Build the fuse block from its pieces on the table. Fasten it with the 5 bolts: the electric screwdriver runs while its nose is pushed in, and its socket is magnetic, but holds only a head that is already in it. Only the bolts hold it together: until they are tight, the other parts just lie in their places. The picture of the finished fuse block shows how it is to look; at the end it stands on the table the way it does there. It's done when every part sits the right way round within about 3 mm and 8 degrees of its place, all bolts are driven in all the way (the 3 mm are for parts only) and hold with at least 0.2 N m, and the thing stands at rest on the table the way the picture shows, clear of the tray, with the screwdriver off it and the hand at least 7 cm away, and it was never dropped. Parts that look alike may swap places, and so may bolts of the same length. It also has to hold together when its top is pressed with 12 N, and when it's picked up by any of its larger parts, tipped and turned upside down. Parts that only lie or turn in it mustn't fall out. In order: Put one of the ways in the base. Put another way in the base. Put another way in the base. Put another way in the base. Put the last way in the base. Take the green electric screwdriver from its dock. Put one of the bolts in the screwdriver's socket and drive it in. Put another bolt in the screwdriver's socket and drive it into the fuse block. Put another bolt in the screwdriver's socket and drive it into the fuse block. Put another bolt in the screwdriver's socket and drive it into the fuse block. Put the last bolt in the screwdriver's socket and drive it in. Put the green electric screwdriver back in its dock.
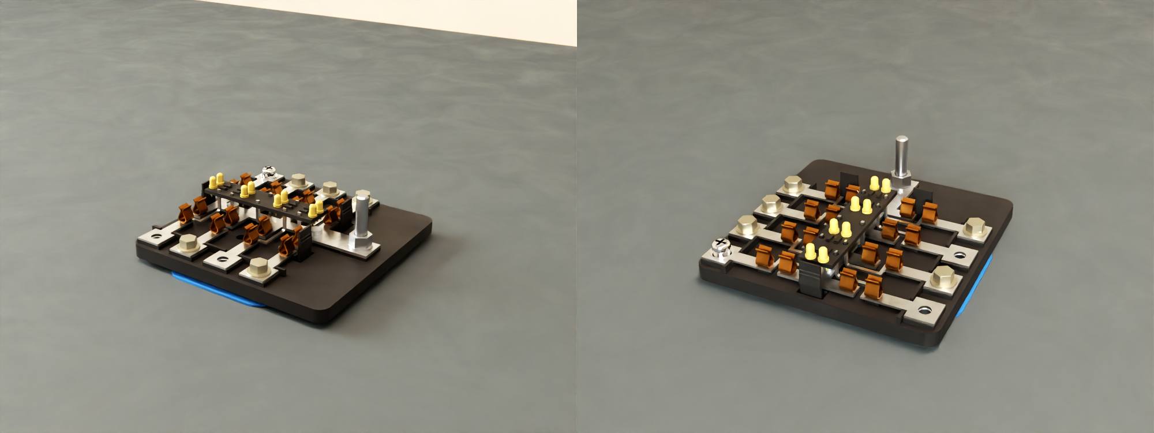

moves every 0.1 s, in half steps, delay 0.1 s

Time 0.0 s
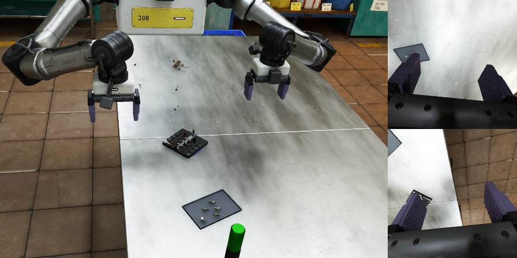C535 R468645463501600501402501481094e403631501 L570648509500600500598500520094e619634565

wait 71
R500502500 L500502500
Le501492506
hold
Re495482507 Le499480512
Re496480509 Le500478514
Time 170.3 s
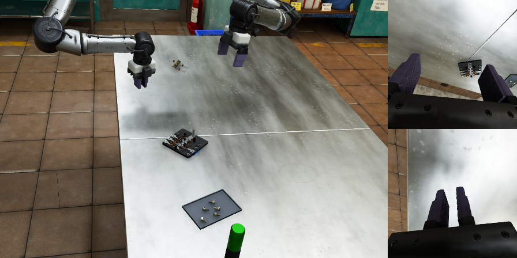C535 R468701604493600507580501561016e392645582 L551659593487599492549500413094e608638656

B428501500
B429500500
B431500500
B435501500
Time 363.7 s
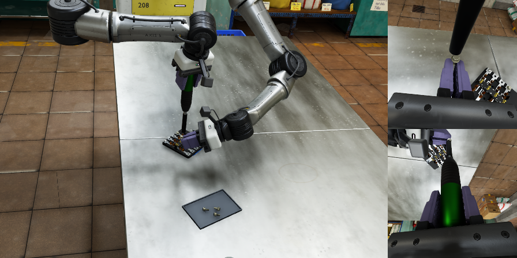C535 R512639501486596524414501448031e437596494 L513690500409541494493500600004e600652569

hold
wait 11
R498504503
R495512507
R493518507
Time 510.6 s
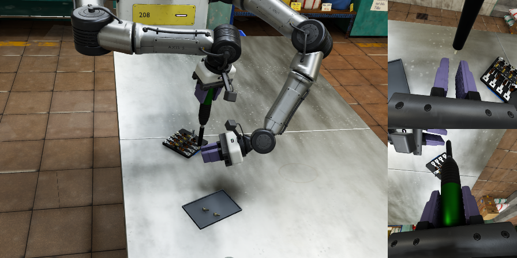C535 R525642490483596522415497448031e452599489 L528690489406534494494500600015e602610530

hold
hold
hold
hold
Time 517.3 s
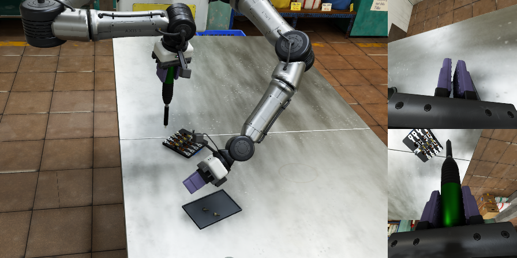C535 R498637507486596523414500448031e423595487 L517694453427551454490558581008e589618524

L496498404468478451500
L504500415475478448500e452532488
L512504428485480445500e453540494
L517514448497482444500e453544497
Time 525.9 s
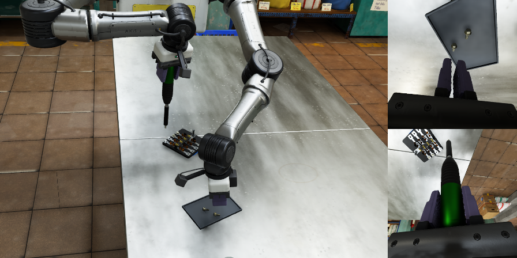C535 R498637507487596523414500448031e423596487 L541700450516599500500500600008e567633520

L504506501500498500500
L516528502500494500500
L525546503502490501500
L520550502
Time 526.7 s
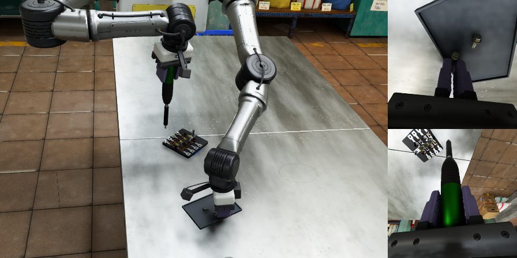C535 R498637507486596523414500448031e423596487 L545711450515599501494500600008e563637522

hold
hold
hold
hold
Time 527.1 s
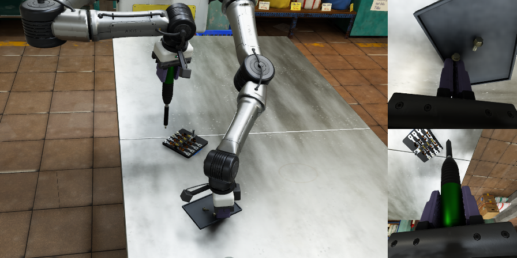C535 R498637507487596523414500448031e423596487 L545712450515599501494500600004e562638522

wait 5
Le500494497
hold
hold
hold
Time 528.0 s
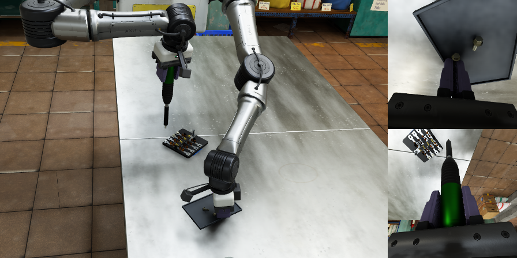C535 R498637507487596523414500448031e423596487 L545712450515599501494500600004e562637521

hold
hold
hold
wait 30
R501502506 L500496500
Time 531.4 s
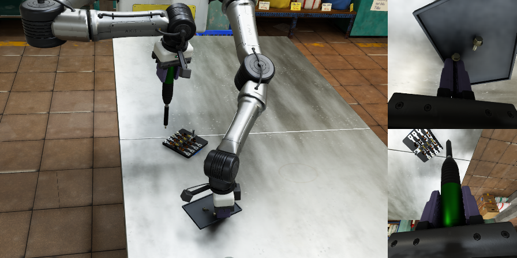C535 R498637507487596523414500448031e423596487 L545712450515599501494499600004e562637521

R502506514 L500486500
R505516528 L498466503499498502500
R506528543 L497444508500498507500
R508540562 L494438525499496519500
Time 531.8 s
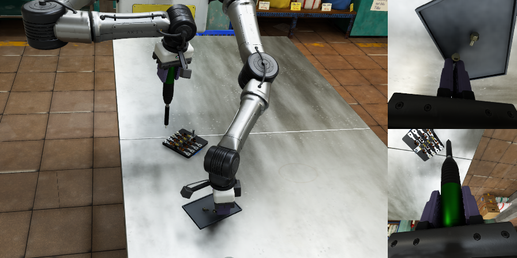C535 R498640511487596523414500448031e424597486 L544708451515599501494500600004e565636521

R510548576502500501500 L488446555497492532500
R511556581 L482464585496490544500
R510562580e535536503 L479482600496488551500
R507566566 L476494603494486557500
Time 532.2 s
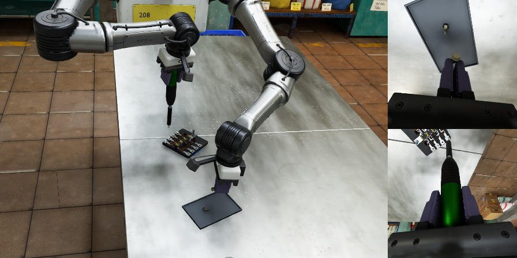C535 R500652528486596523414500448031e431605487 L541698465487599498487500599004e591637533

R505566545 L475498602492486560500
R503556524 L475500602490486564500
R502538511 L475498602487484564500
R499520502 L475500602487484564500
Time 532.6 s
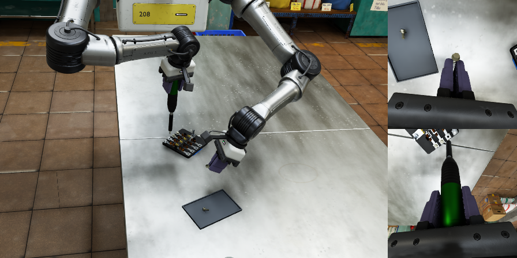C535 R501663535486596524414500448031e435611488 L536697483453587489479500598004e605643550

R498508499 L475500602485486563500
L476500600483486559500
L475500602482486553500
L477500596483488545500
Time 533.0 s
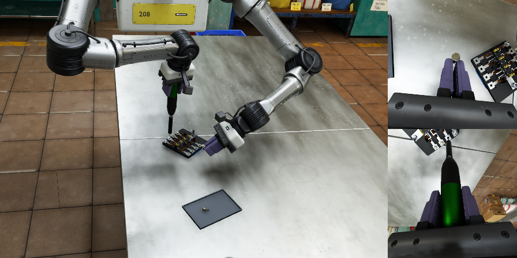C535 R501665535486596524414500448031e435613488 L531697504423559475469500595004e615651576

L479500583487490535500
L484500562491492523500
L488500541494496515500
R501498498 L494500523
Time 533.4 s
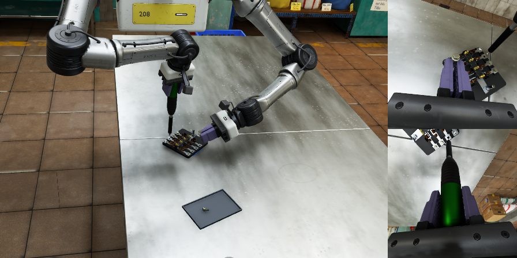C535 R501665535486596524414500448031e435613488 L527697520415539466463500593004e617656595

L499500509
hold
L500500500
hold
hold
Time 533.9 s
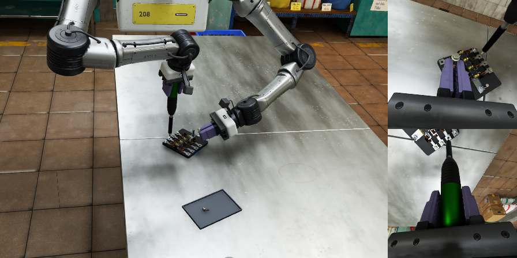C535 R501665535486596524414500448031e435613488 L527697522414537466463500593004e616657598

hold
hold
hold
hold
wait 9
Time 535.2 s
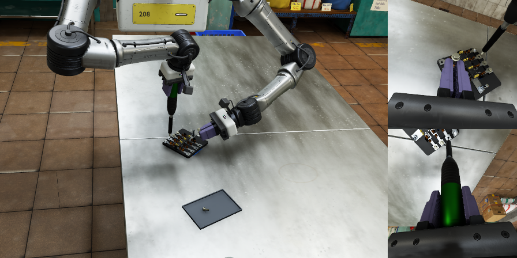C535 R501665535486596524414500448031e435613488 L527697522414537466463500593004e616657598

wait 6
R501502498
R501506498
R501510498
R501510498
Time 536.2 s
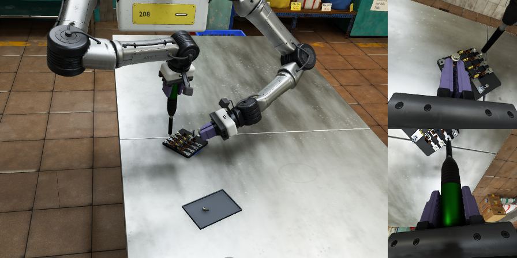C535 R501666535486596524414500448031e435614488 L527697522414537466463500593004e616657598

R500506500
R500502500
hold
hold
Re499508502
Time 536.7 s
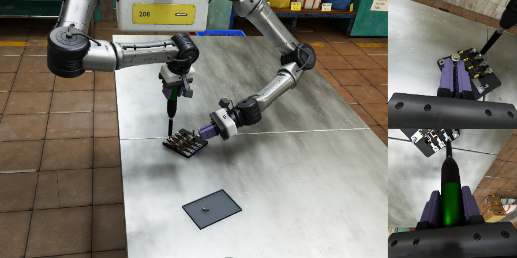C535 R501668535486596524414500448031e435615488 L527697522414537466463500593004e616657598

hold
hold
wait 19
R500500500
hold
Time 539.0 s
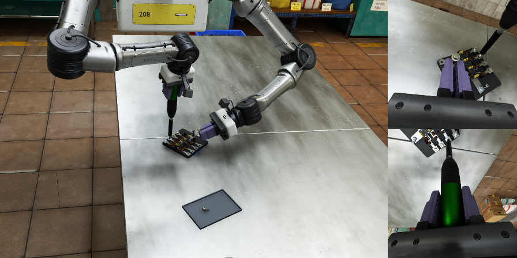C535 R501667535486596524414500448031e434616489 L527697522414537466463500593004e616657598

R500502500
R500504500
R500504500
hold
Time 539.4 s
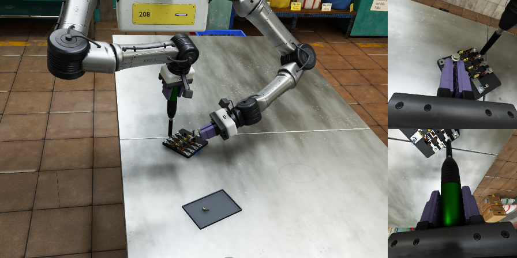C535 R501668535486596524414500448031e434616489 L527697522414537466463500593004e616657598

hold
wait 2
Re498514503
hold
hold
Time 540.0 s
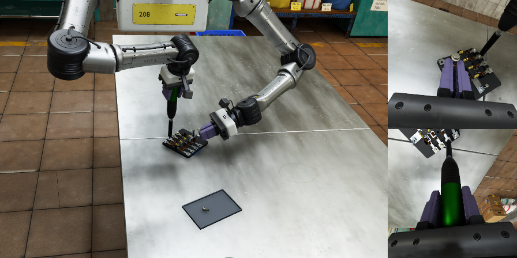C535 R501668535486596524414500448031e434617489 L527697522414537466463500593004e616657598

hold
hold
hold
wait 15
R501500498
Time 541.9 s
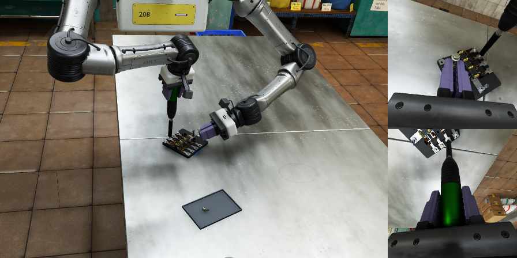C535 R501669535486596524414500448031e434618489 L527697522414537466463500593004e616657598

R501504498
R501508498
R500510500
R500510500
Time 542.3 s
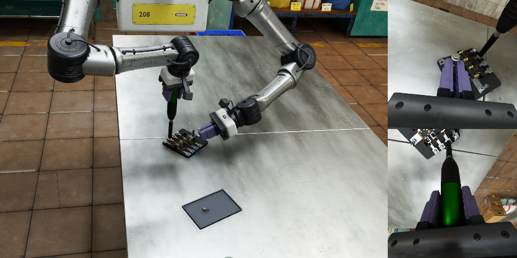C535 R501670534486596524414500448031e434619489 L527697522414537466463500593004e616657598

R500510500
R500510500
hold
hold
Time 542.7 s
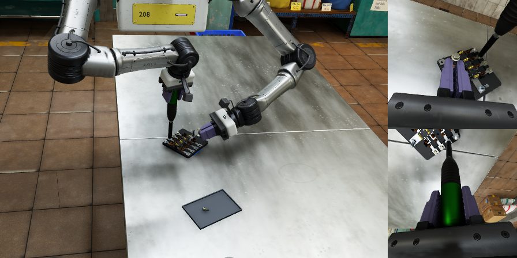C535 R501671534486596524415500448031e434620489 L527697522414537466463500593004e616657598

R500506500
R500508500
hold
R500508500
